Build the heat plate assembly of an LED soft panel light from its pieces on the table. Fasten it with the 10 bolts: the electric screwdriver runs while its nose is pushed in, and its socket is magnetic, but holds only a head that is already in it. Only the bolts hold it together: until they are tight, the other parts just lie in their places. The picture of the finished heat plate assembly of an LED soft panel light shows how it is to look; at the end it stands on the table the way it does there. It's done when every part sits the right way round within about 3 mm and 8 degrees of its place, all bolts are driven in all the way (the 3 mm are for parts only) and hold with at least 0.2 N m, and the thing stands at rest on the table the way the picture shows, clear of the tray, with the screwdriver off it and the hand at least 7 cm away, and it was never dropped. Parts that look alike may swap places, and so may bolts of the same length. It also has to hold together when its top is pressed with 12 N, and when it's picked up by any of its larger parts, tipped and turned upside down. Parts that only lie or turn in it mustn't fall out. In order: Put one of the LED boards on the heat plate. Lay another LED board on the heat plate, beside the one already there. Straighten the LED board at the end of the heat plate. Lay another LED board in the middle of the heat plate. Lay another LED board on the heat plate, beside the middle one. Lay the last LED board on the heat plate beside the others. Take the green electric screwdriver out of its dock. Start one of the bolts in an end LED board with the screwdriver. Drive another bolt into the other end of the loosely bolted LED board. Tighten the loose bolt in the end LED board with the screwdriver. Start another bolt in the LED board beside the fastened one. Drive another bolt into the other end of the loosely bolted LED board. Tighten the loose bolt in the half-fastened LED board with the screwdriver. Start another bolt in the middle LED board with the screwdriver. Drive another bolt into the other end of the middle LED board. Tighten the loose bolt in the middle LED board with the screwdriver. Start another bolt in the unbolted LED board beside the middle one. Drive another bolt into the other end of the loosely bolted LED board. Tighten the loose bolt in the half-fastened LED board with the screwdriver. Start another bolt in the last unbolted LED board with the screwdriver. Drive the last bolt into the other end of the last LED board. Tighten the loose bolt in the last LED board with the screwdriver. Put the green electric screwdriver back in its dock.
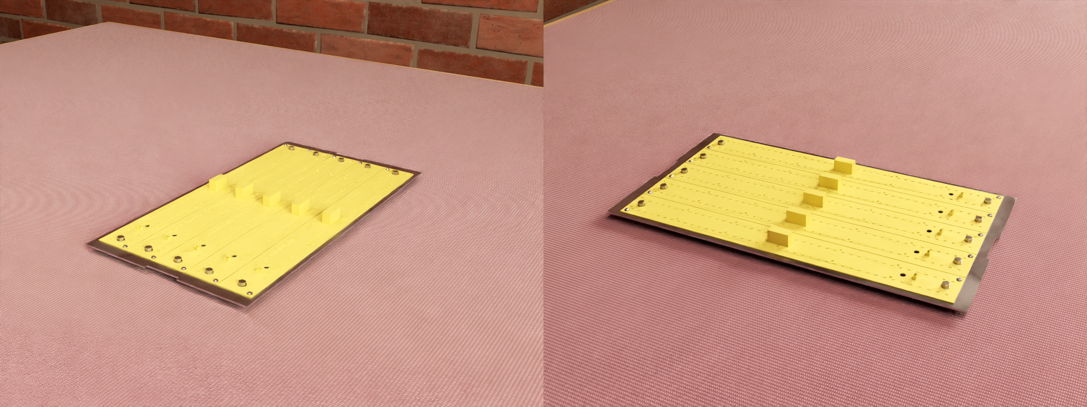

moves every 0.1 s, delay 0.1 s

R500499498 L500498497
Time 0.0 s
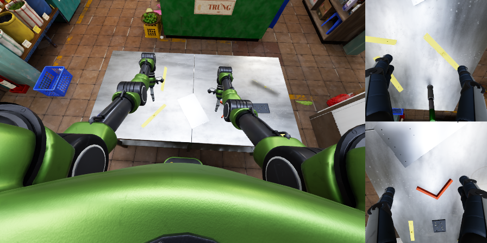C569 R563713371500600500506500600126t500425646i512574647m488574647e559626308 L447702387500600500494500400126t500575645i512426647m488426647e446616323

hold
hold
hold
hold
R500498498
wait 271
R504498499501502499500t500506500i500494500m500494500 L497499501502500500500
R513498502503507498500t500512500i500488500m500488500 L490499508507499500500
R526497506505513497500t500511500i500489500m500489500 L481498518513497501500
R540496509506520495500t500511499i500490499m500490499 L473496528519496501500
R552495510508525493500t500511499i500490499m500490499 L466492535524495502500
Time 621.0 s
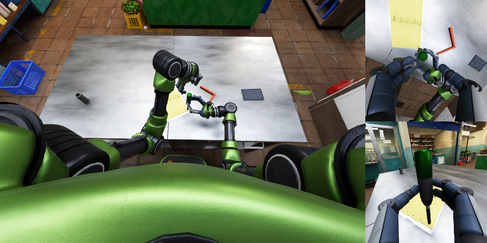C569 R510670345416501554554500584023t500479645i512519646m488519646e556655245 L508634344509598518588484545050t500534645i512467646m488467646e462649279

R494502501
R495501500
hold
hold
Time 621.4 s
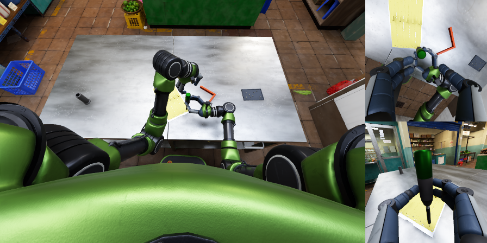C569 R509671345416501554554500584023t500479645i512519646m488519646e556655245 L508634344509598518588484545050t500534645i512467646m488467646e462649279

hold
hold
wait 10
Ri500483494
hold
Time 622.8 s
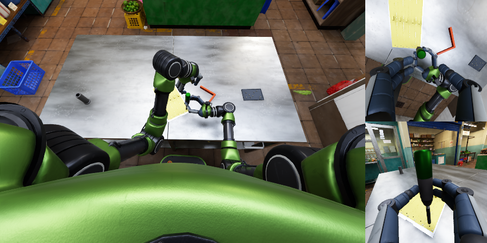C569 R509671345416501554554500584023t500479645i512519646m488519646e556655245 L508634344509598518588484545050t500534645i512467646m488467646e462649279

hold
hold
hold
hold
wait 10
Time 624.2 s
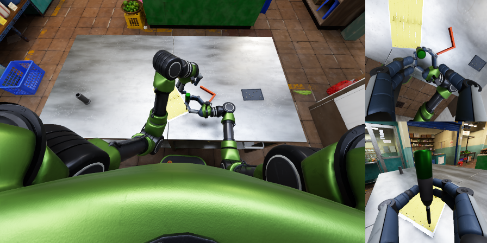C569 R509671345416501554554500584023t500479645i512519646m488519646e556655245 L508634344509598518588484545050t500534645i512467646m488467646e462649279

hold
hold
hold
hold
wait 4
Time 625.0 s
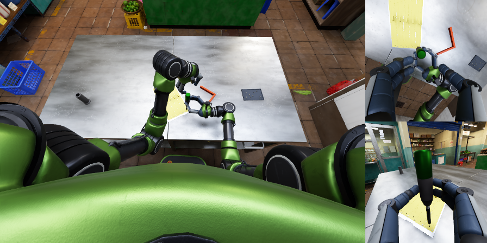C569 R509671345416501554554500584023t500479645i512519646m488519646e556655245 L508634344509598518588484545050t500534645i512467646m488467646e462649279

hold
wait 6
R500500499
R500501498
R500502497
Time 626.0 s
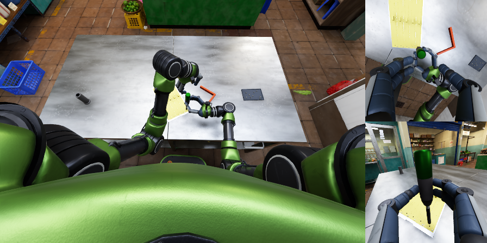C569 R509671345416501554554500584023t500479645i512519646m488519646e556655245 L508634344509598518588484545050t500534645i512467646m488467646e462649279

R500503498
hold
R499502499
hold
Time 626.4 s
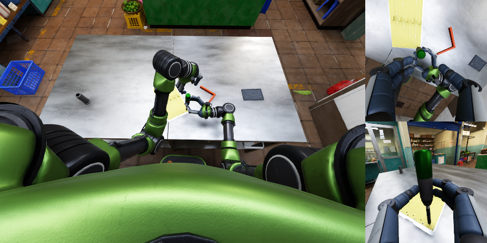C569 R509672345416501554554500584023t500479645i512519646m488519646e556655245 L508634344509598518588484545050t500534645i512467646m488467646e462649279

hold
R500500499
R500500499
hold
R499500499
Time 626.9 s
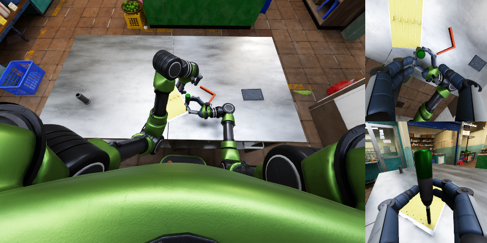C569 R509673345416501554554500584023t500479645i512519646m488519646e556655245 L508634344509598518588484545050t500534645i512467646m488467646e462649279

R499500499
R499501499
R499502499
hold
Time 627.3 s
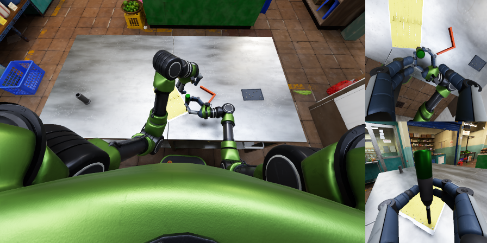C569 R509673345416501554554500584023t500479645i512519646m488519646e556655245 L508634344509598518588484545050t500534645i512467646m488467646e462649279

R500501499
R500501499
R500501499
R499502499
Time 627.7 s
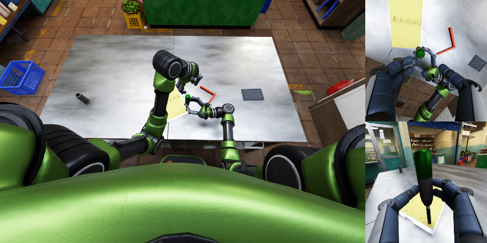C569 R509674345416501554554500584023t500479645i512519646m488519646e556655246 L508634344509598518588484545050t500534645i512467646m488467646e462649279

R500499499
hold
hold
R499499499
R499499499
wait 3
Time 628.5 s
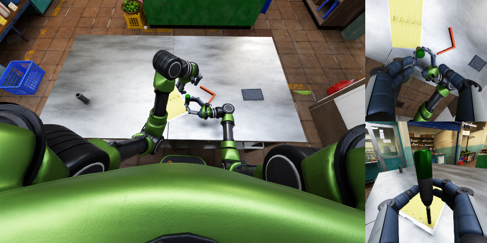C569 R509674345416501554554500584023t500479645i512519646m488519646e556655246 L508634344509598518588484545050t500534645i512467646m488467646e462649279

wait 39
R500501499
R500503499
R500505500
R500506500
hold
R499504500
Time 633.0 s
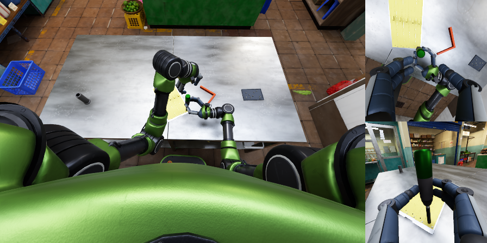C569 R509675345416500554554500584023t500479645i512520646m488519646e556655246 L508634345509598518588484545050t500534645i512467646m488467646e462649279

hold
R500503499
hold
R500503499
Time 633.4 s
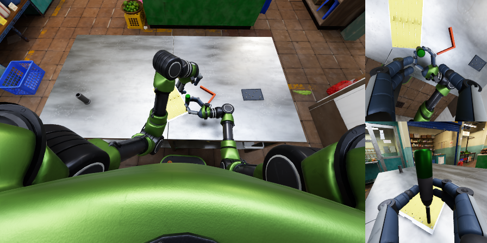C569 R509675345416500554554500584023t500479645i512520646m488519646e556655247 L508634345509598518588484545050t500534645i512467646m488467646e462649279

hold
R499503499
hold
R499504499
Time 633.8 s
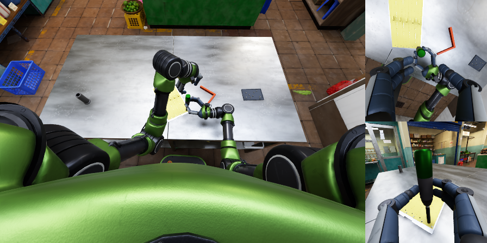C569 R509675345416500554554500584023t500479645i512520646m488519646e556655247 L508634345509598518588484545050t500534645i512467646m488467646e462649279

hold
R499503498
R499503498
hold
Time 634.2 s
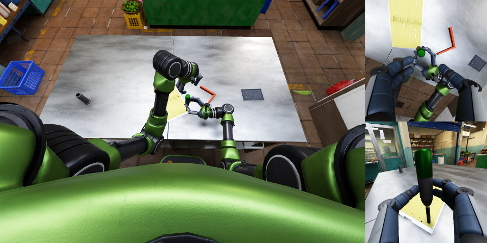C569 R509675345416500554554500584023t500479645i512520646m488519646e556655247 L508634345509598518588484545050t500534645i512467646m488467646e462649279

R499501498
R499499498
R499497498
R499497499
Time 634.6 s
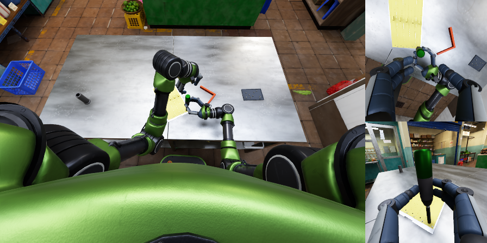C569 R509675345416500554554500584023t500479645i512520646m488519646e556655246 L508634345509598518588484545050t500534645i512467646m488467646e462649279

hold
hold
hold
hold
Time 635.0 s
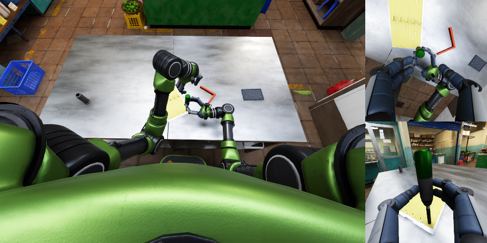C569 R509674345416501554554500584023t500479645i512520646m488519646e556655246 L508634345509598518588484545050t500534645i512467646m488467646e462649279

hold
hold
hold
hold
hold
hold
hold
hold
hold
hold
hold
hold
Ri500483493
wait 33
L499504499499500501500
L498513500496500502500
L497524502493500504500
L496534505489500505500
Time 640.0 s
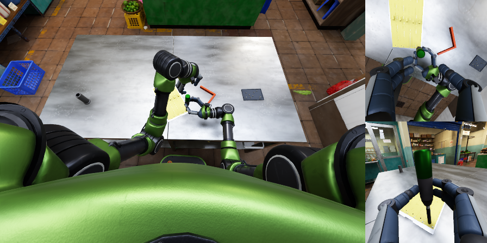C569 R509674345416501554554500584023t500479645i512519646m488519646e556655246 L508634345508598517588485545050t500534645i512467646m488467646e462649279

L496539506489500506500
L496541504490500505500
L497539502493500504500
L498534500
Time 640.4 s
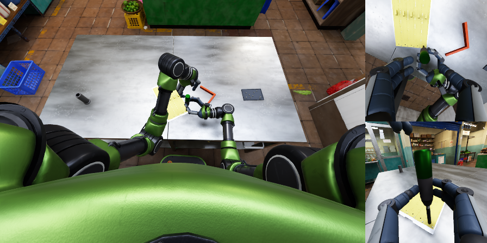C569 R509674345416501554554500584023t500479645i512519646m488519646e556655246 L507648346502600504589497546050t500534645i512467646m488467646e461649278

L499527499
L500521499
L500514499
L500508498
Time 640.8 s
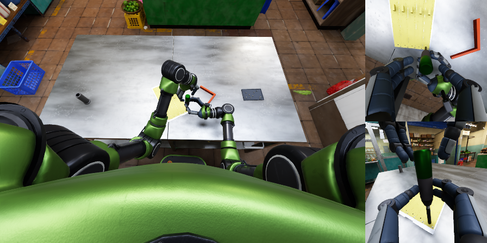C569 R509674345416501554554500584023t500479645i512519646m488519646e556655246 L507658346500600500589500546050t500534645i512467646m488467646e459651274

L500503499
hold
Lt500498500i500502500m500501500
L499499499t500488498i500510499m500509499
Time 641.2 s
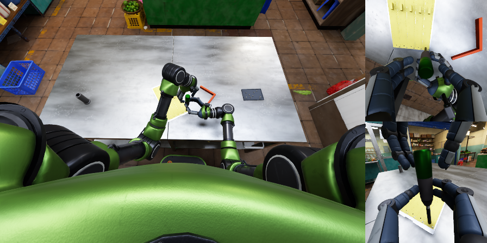C569 R509674345416501554554500584023t500479645i512519646m488519646e556655246 L507660346500600500589500546050t500534645i512467646m488467646e458651273

Lt500476493i500519496m500519496
Lt500470489i500524493m500525493
Lt500479493i500518495m500519495
Lt500477490i500516495m500520493
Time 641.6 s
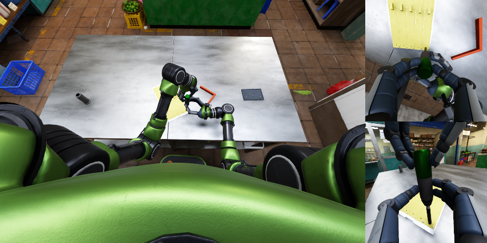C569 R508674345416501554554500584023t500479645i512519646m488519646e556655246 L507660346500600500589500546020t500518642i512483643m488480644e458651273

Ri500484494
Lt500474487i500518493m500523491
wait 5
Rt500519492m500485494
Rt500509497i500492498m500493498
Rt500499500i500501500m500500501
Rt500499500i500502500m500502500 Lt500475488
Rt500498500i500503500m500503500
Rt500498500i500504500m500504500
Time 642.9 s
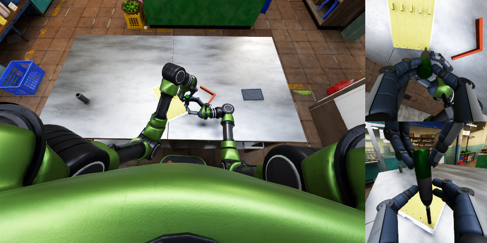C569 R508674345416501554554500584027t500476645i512520646m488520646e556655246 L507660346500600500589500546019t500518642i512483644m488480645e458651273

Rt500493500i500508500m500508500
Rt500492500m500507500
Rt500495500i500505500
Rt500499500m500503500 Lm500524491
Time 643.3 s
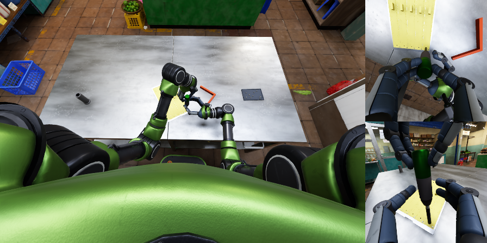C569 R509674345416501554554500584042t500469645i512528646m488528646e556655246 L507660346500600500589500546019t500518642i512483644m488480645e458651273

hold
hold
hold
hold
Li500518493
Ri500501500
hold
Lm500524490
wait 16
R499500499501500500500t500503500i500498500m500498500
R497501500502500500500t500510498i500493499m500492499
R496502500t500518495i500486497m500486497
Rt500519493i500484496m500484496
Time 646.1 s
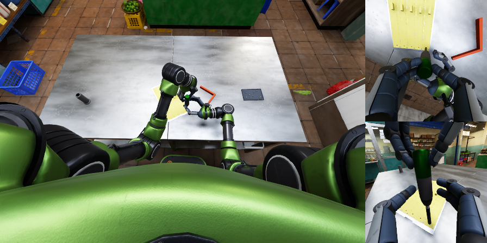C569 R508675345416500554554500584041t500471645i512529646m488529646e556655246 L507660346500600500589500546019t500517642i512483644m488480645e458651273

Rt500493502i500505501m500505501
Rt500489503i500508502m500509502
Rt500498501i500501501m500501501
R499499499t500513497i500490498m500490498
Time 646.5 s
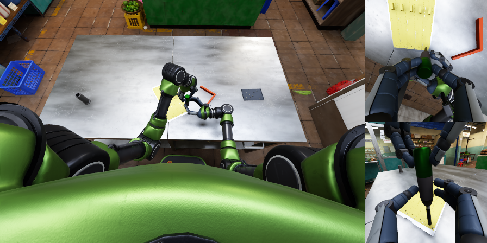C569 R508675345416500554554499584034t500473645i512525646m488525646e556655246 L507660346500600500589500546019t500518642i512483644m488480645e458651273

Rt500523492i500483495m500482495
R500499499t500520492i500485495m500484495
Rt500518493i500485496m500485495
hold
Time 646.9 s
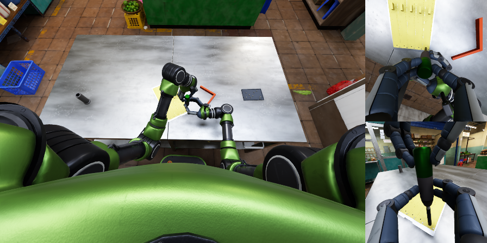C569 R507675345416500554554499584023t500480643i512520645m488520645e556655246 L507660346500600500589500546019t500518642i512483644m488480645e458651273

hold
Rt500518493
hold
hold
Ri500486495
hold
R501499499
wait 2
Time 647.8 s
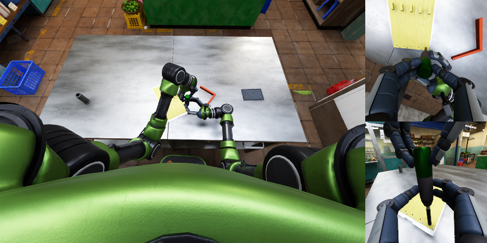C569 R508675345416500554554499584023t500479644i512520645m488520645e556655246 L507660346500600500589500546019t500518642i512483644m488480645e458651273

hold
Lm500525489
hold
hold
Li500517494
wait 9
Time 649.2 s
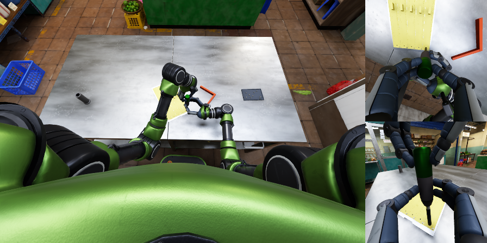C569 R508675345416500554554499584023t500479644i512520645m488520645e556655246 L507660346500600500589500546019t500518642i512483645m488480645e458651273

hold
hold
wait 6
Ri500485495 Lt500481492i500513496m500519493
Lt500493498i500505499m500507498
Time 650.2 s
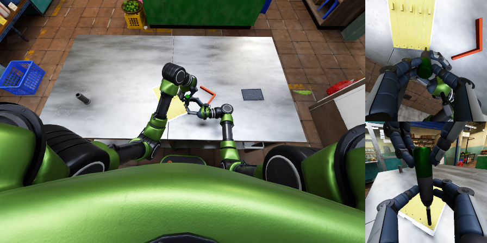C569 R508675345416500554554499584023t500479644i512520645m488520645e556655246 L507660346500600500589500546019t500518642i512483645m488480645e458651273

Lt500501500i500499500m500499500
Lt500502500i500498500m500498500
Lt500502500i500497500m500497500
Lt500503500i500496500m500496500
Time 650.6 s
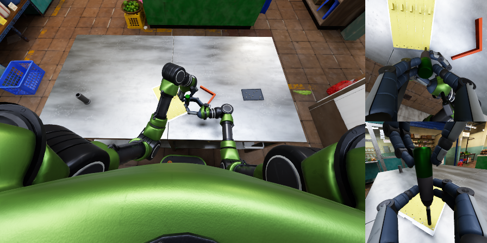C569 R508675345416500554554499584023t500479644i512520646m488520645e556655246 L507660346500600500589500546024t500521643i512482645m488479645e458651273

Lt500512501i500488501m500490501
Lt500514502i500488501
Lt500509502m500493501
Lt500503501i500495501
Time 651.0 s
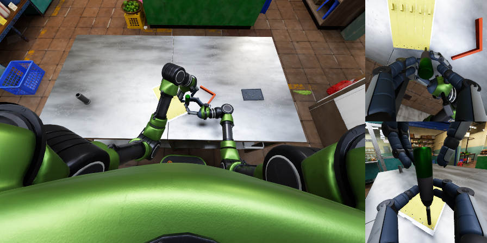C569 R508675345416500554554499584023t500479644i512520646m488520645e556655246 L507660346500600500589500546046t500533645i512471646m488470646e458651273

L500497499
L499488499m500499500
R499499498501500499500i500485494 L499476499i500499500
R495499493507500496500 L498462499503500499500
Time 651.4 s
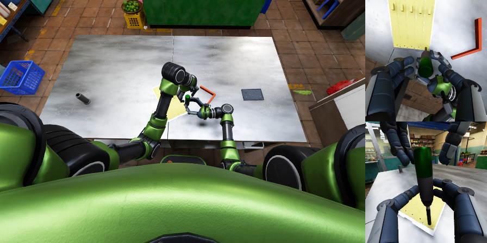C569 R508675345416500554554499584023t500479644i512520646m488520645e556655246 L507658346500600500589500546049t500534645i512468647m488468647e458651274

R491500487513500492500 L498453498506500497500
R488501482518500489500t500517494 L498451496509500496500
R488503479520500487500 L498454494510500495500
R488505479520500487500 L498462494510500495500
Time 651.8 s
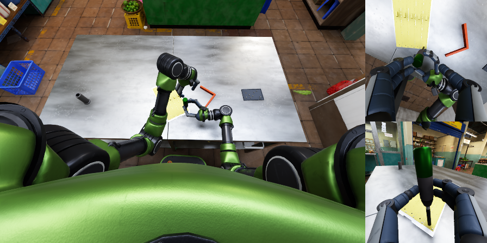C570 R505675341416499554553482583023t500479644i512520645m488520645e556655242 L506643346503600508589494546050t500534645i512467647m488467647e461649278

R488506481519500487500 L498470495509500495500
R491504485513500491500 L498481497
R495500490
R497495493
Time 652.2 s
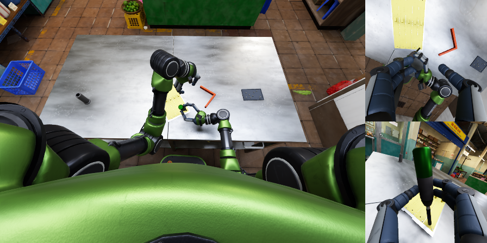C569 R502677335416500554549459577023t500479644i512520645m488520645e556655235 L506634345508598517588485545050t500534645i512467647m488467647e461649279

R497492494
R498493495
hold
hold
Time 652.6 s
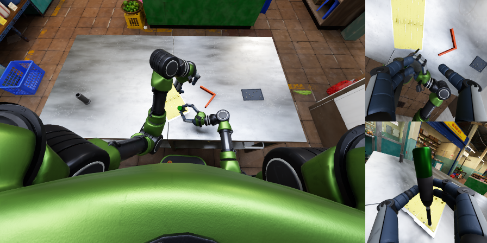C569 R501675334416500554549458577023t500479644i512519645m488520645e556655232 L506634345508598517588485545050t500534645i512467647m488467647e461649279

hold
hold
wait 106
R501496500
R505489501500502501500
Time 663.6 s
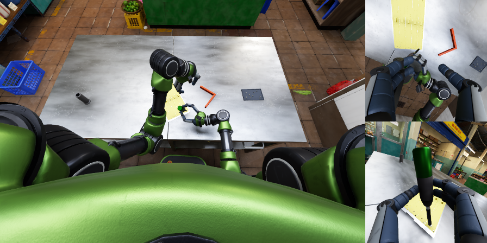C569 R501675334416500554549458577023t500479644i512519645m488520645e556655232 L506634345508598517588485545050t500534645i512467647m488467647e461649279

R515483504500506502500
R531483507500512504500
R544485512499517505500
R551487516499521506500
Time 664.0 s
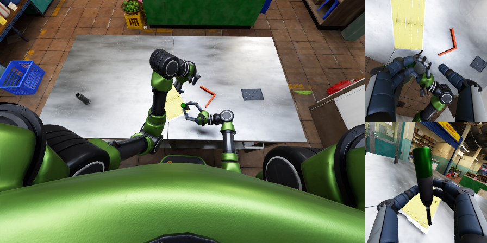C569 R508671336421498561556460572023t500479644i512519645m488520645e555655230 L506634345508598517588485545050t500534645i512467647m488467647e461649279

R554488520499523507500
R556489520499523507500
R558491520499523507500
R559492518498524507500
